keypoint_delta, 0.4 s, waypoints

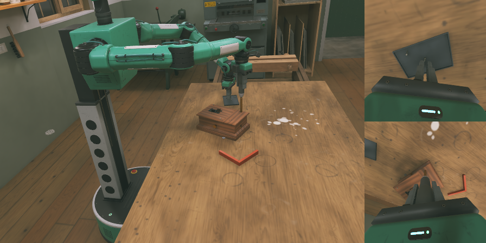R 249 549 1344, 0 100 0, 47 0 -88, 35. L 235 773 1706, 0 100 0, -54 0 -84, 8. Base. Camera 801, -5 48 88, 100 10 0

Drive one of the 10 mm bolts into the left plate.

R500505500505501491496501509 L501502501498501495503501503 B500500500
